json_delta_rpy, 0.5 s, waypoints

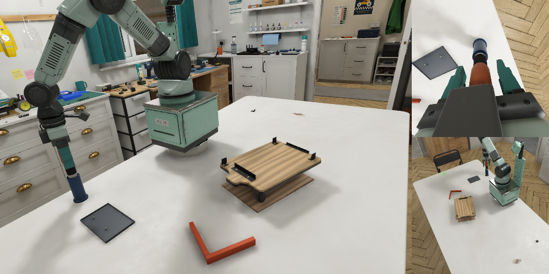R -83 -480 154, 0 1 -100, -95 32 0, 62. Camera 717 -763 517, -57 71 -41, 80 59 -8

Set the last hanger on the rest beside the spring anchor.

{"arm": {"position": {"x": 8.9, "y": 2.3, "z": 66.8}, "rotation": {"roll": -0.2, "pitch": -0.2, "yaw": 0.0}}}
